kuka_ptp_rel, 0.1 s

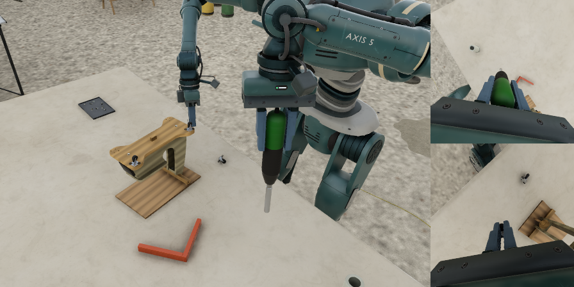R joints 78 79 -115 125 -112 48 -104, 319 -289 99, 11 21 -97, 42 88 24, 8. L joints 110 44 -92 87 96 -105 97, 510 264 424, 7 12 -99, 82 -58 -1, 34. Torso joints 460. Base. Camera 896 612 800, -48 -64 -60, -80 60 0

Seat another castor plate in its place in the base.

R: PTP_REL {A1 1.04, A2 2.28, A3 2.20, A4 0.21, A5 6.17, A6 -1.77, A7 0.70}
R: GRIP(0.0)
L: GRIP(0.0)
